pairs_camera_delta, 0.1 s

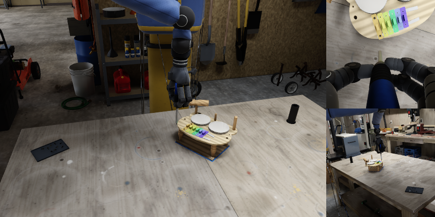R 61 -18 1150, -4 89 46, 44 43 -79, 12, tips 0 -20 158, 15 15 159, -15 14 159. Base. Camera 793, 0 -87 -50

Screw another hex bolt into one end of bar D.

position x=+37 y=+1 z=+6 rotation rx=+0.5 ry=-4.1 rz=-2.9 grip=-12 thumb thumb_x=+0 thumb_y=+16 thumb_z=-9 index index_x=+0 index_y=-14 index_z=-7 middle middle_x=+0 middle_y=-12 middle_z=-7 | base forward=+0 left=+0 turn_left=+0.0
